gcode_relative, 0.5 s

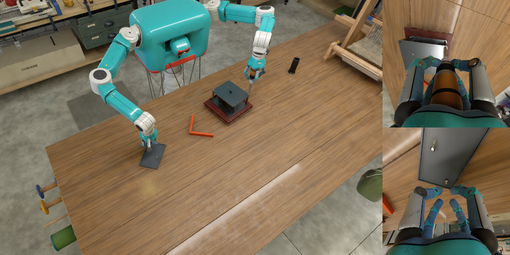R 494 -403 826, -23 10 -97, -91 -37 17, 24, tips 0 -19 123, 19 0 123, 0 19 123, -18 0 123. L 541 183 1003, 2 -1 -100, 47 88 0, 29, tips 0 21 121, 21 0 121, 0 -21 122, -20 0 121. Base. Camera 1206 -613 1845, -52 33 -79, 53 85 0

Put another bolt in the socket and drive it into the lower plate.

T1 G91 G1 X0.1 Y0.0 Z0.4 A0.0 B0.0 C0.0 S24.8
T2 G91 G1 X0.0 Y0.1 Z11.7 A0.0 B0.0 C0.0 S13.2
T2 M100 (thumb) -1.0 0.1 -0.1
T2 M100 (ring) 1.5 0.0 -1.0
